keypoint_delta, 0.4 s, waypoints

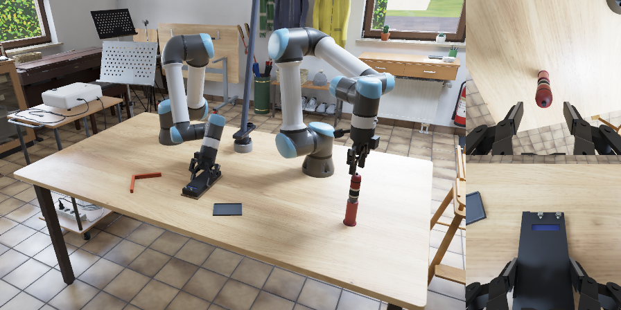R -156 787 1365, -27 82 -51, -89 0 46, 72. L 412 581 1088, 0 100 0, 67 0 74, 62. Camera 819, -1 44 90, 100 2 0

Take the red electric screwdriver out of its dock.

R500500500490500505510500495 L500558500501499500501499500
